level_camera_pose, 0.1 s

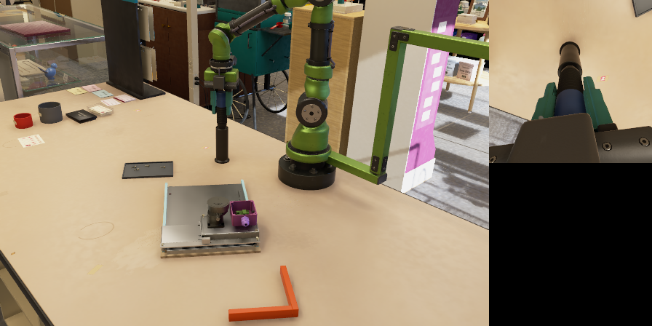R -60 488 1375, 0 100 0, -99 0 15, 33. Camera 658, 1 44 90, 100 -2 0
R485622594500600500401500515033

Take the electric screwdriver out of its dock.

R485622594500600500401500515000
